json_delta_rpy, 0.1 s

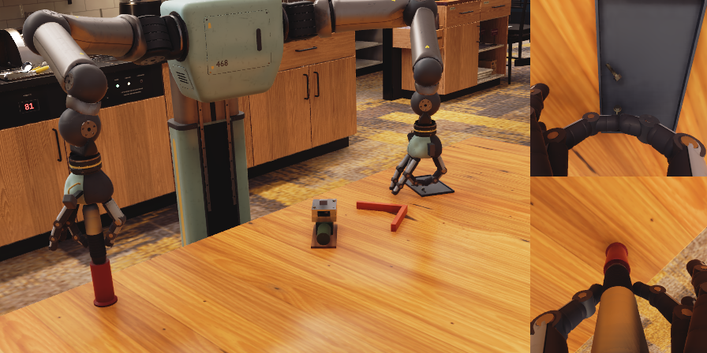R 522 -557 136, -3 0 -100, -59 -81 2, 30, tips 0 -25 144, 23 81 144, 0 23 146, -23 81 144. L 468 364 20, 0 0 -100, 38 93 0, 0, tips 0 8 129, 23 -82 143, 0 -5 129, -23 -90 139. Base. Camera 1766 -872 660, -82 47 -32, 51 86 -6

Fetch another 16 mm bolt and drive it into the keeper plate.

{"right": {"grip": 0.43, "thumb": {"thumb_x": 0.0, "thumb_y": -1.9, "thumb_z": 0.0}, "index": {"index_x": 0.0, "index_y": 2.7, "index_z": -1.7}, "middle": {"middle_x": 0.0, "middle_y": 2.5, "middle_z": 0.1}, "ring": {"ring_x": 0.0, "ring_y": 3.7, "ring_z": -2.2}}}
